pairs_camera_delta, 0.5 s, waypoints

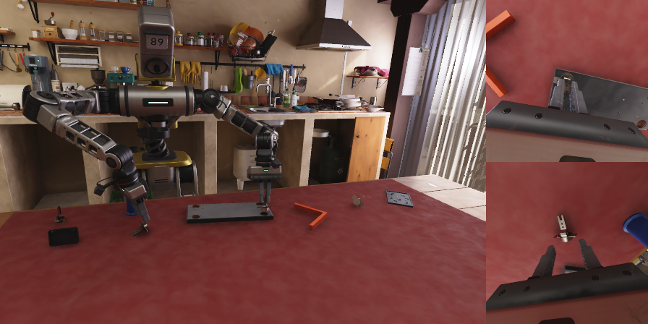R -323 169 965, 18 88 44, -63 -24 74, 46. L 79 134 1088, 1 100 5, -99 2 -16, 12. Base. Camera 1274, 3 -96 -29

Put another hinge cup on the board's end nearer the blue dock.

L: position x=+0 y=+11 z=+4 grip=-12
